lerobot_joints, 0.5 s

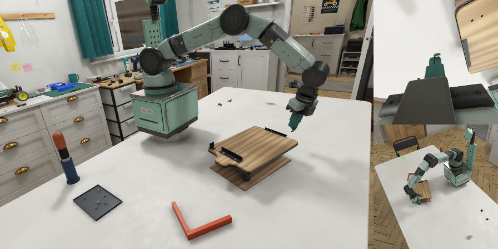R joints -15 64 -6 67 20 64 34, 546 133 112, -25 17 -95, -55 -84 -1, 1. Camera 717 -763 517, -57 71 -41, 80 59 -8
{"j1.pos": -14.9, "j2.pos": 64.2, "j3.pos": -6.2, "j4.pos": 66.7, "j5.pos": 20.4, "j6.pos": 63.7, "j7.pos": 33.5, "grip.pos": 1}

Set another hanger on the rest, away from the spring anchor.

{"j1.pos": -5.6, "j2.pos": 65.0, "j3.pos": -4.1, "j4.pos": 64.9, "j5.pos": 29.6, "j6.pos": 72.4, "j7.pos": 39.1, "grip.pos": 0}
